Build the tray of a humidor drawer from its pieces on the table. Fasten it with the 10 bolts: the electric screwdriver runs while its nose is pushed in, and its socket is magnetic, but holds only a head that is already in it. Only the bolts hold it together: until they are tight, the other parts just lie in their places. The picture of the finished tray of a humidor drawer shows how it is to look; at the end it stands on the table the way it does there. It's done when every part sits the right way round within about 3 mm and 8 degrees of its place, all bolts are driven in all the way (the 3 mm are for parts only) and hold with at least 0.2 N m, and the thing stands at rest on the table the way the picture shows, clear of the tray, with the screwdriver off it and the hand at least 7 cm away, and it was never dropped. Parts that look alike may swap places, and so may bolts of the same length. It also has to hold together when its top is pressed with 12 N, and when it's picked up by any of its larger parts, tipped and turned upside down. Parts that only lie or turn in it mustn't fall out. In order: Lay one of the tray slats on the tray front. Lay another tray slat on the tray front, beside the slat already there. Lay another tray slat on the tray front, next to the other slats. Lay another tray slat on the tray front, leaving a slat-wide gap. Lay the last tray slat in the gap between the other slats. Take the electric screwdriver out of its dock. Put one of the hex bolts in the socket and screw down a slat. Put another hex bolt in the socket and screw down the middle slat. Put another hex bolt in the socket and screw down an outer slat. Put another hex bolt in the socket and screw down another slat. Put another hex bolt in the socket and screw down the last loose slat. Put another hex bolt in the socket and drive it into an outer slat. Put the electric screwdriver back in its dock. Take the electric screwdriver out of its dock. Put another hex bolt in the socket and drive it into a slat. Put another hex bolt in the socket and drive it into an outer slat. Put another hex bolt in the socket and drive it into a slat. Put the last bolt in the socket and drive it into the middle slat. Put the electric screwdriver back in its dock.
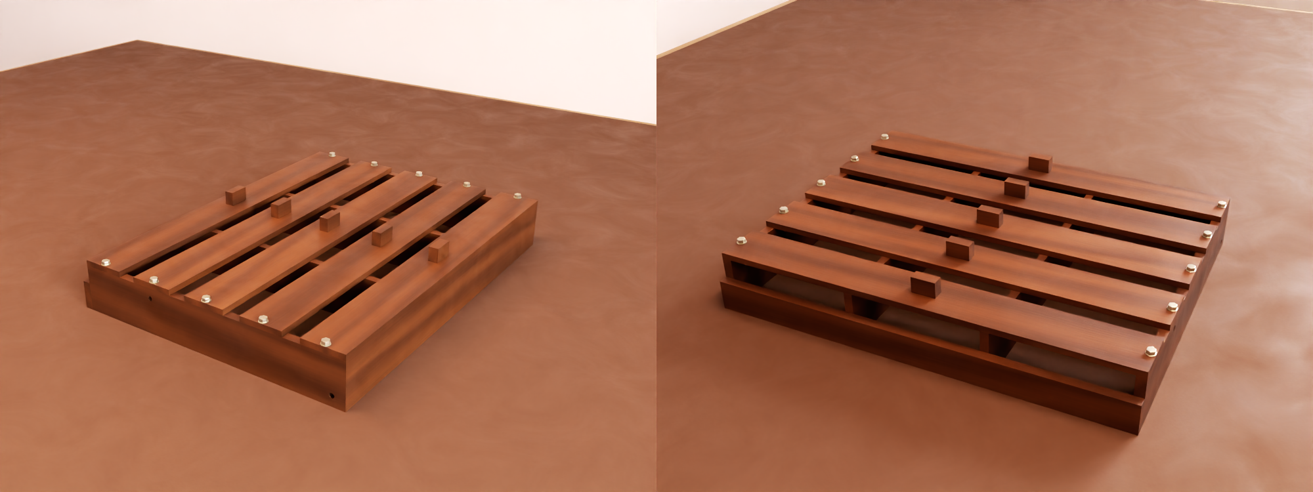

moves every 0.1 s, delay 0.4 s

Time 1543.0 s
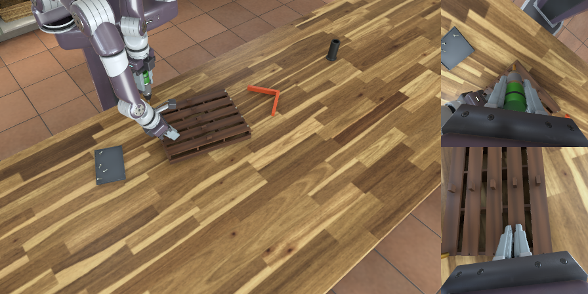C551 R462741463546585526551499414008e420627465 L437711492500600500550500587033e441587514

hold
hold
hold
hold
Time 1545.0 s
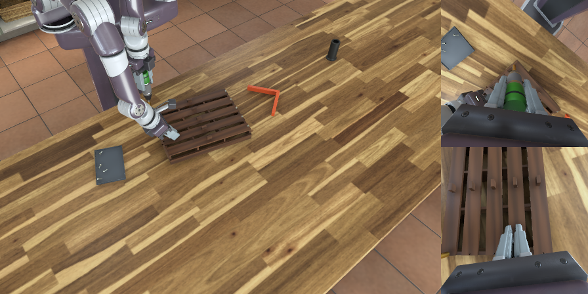C551 R462741463546585526551499414008e420627465 L437710493500600500550500587033e441587515

hold
hold
hold
hold
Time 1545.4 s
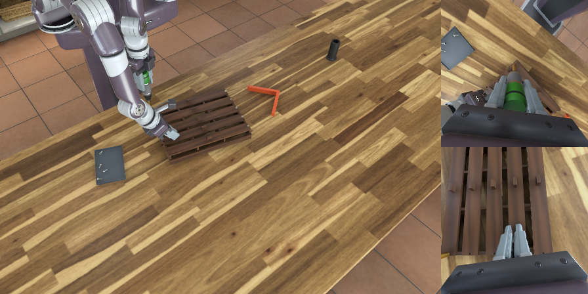C551 R462741463546585526551499414008e420627465 L437710493500600500550500587033e441587515

hold
hold
hold
hold
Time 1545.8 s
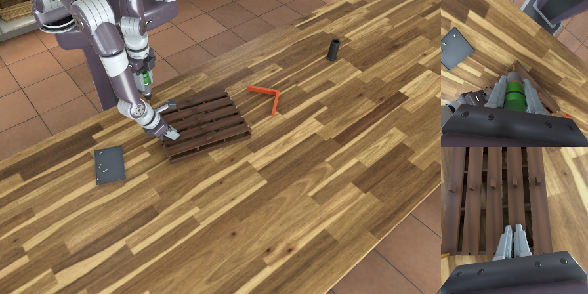C551 R462741463546585526551499414008e420627465 L437710493500600500550500587033e441587515

hold
hold
L500502501
L500501501
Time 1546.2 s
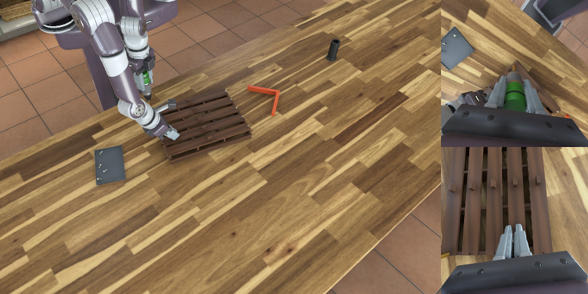C551 R462741463546585526551499414008e420627465 L437710493500600500550500587033e441587515

hold
hold
hold
hold
